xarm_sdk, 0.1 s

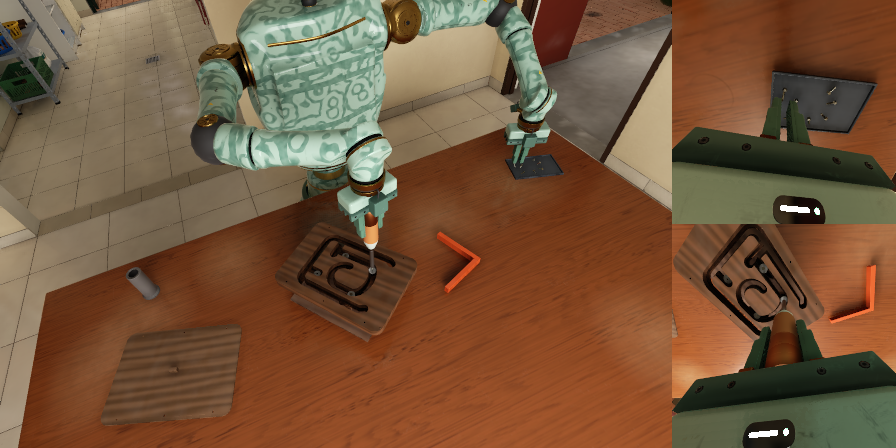R 546 -75 244, 0 0 -100, -20 98 0, 34. L 341 531 38, 0 0 -100, 43 90 1, 10. Base. Camera 1014 -264 840, -64 16 -75, 37 92 -11
right.set_servo_cartesian([545.8, -74.9, 244.3, -179.8, -0.1, -168.3])
right.set_gripper_position(264)
left.set_servo_cartesian([341.4, 530.8, 37.5, 179.7, 0.0, 154.4])
left.set_gripper_position(74)
base.move(0.0, 0.0, 0.0)

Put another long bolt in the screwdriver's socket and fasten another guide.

right.set_servo_cartesian([545.3, -74.5, 241.8, -180.0, -0.2, -168.3])
right.set_gripper_position(189)
left.set_servo_cartesian([341.3, 530.8, 37.6, 179.7, 0.1, 154.4])
left.set_gripper_position(76)
